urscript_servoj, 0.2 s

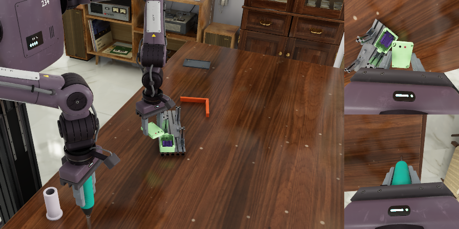R joints 110 58 -124 106 -71 5 -44, 455 -302 213, 0 0 -100, 0 -100 0, 36. L joints 97 30 -125 103 -59 -2 -50, 441 144 121, 1 2 -100, -51 -86 -2, 50. Torso joints 797. Base. Camera 857 -836 873, -28 79 -54, 93 36 4
servoj([1.9246, 1.0159, -2.1594, 1.8581, -1.2399, 0.0955, -0.7646]) # right
rq_move(171) # right
servoj([1.6910, 0.5289, -2.1801, 1.7902, -1.0299, -0.0268, -0.8788]) # left
rq_move(139) # left
set_torso([0.797])
set_base([0.000, 0.000, 0.0000])

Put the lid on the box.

servoj([1.9122, 1.0131, -2.1636, 1.8535, -1.2279, 0.0876, -0.7662]) # right
rq_move(194) # right
servoj([1.6961, 0.5714, -2.1898, 1.7243, -1.0250, 0.0176, -1.2838]) # left
rq_move(161) # left
set_torso([0.802])
set_base([0.000, 0.000, -0.0004])
